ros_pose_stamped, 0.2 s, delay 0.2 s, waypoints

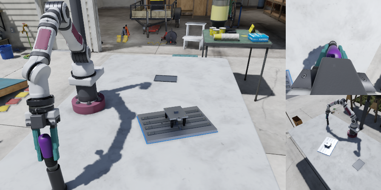R 124 -523 908, 7 -27 -96, -97 -23 -1, 33. Camera 501 -946 1355, -19 87 -46, 98 20 -3
pose: {position: {x: 0.1239, y: -0.5231, z: 0.9080}, orientation: {x: 0.777, y: -0.614, z: 0.112, w: 0.082}}
gripper: {position: 0.0334}

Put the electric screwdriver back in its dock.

pose: {position: {x: 0.1230, y: -0.5232, z: 0.9055}, orientation: {x: 0.778, y: -0.613, z: 0.108, w: 0.083}}
gripper: {position: 0.0584}
